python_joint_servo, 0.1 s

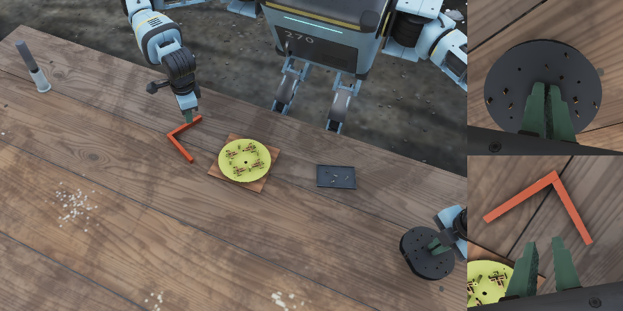R joints 123 55 -94 114 -90 88 103, 470 -259 112, 0 0 -100, -69 -73 0, 17. L joints 112 63 -83 70 96 -85 144, 567 488 92, 4 -18 -98, 69 72 -10, 5. Torso joints 358. Base. Camera 1140 252 1068, -51 -27 -82, -44 90 -3
right.servo_j([2.139, 0.959, -1.641, 1.997, -1.568, 1.527, 1.792])
right.gripper.move(0.017)
left.servo_j([1.963, 1.095, -1.450, 1.224, 1.683, -1.488, 2.505])
left.gripper.move(0.005)
torso.move(0.358)
base.move(0.000, 0.000, 0.000)

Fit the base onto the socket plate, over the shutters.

right.servo_j([2.139, 0.962, -1.641, 1.997, -1.568, 1.525, 1.789])
left.servo_j([1.965, 1.095, -1.450, 1.228, 1.683, -1.489, 2.509])
left.gripper.move(0.000)
base.move(0.000, -0.003, 0.000)
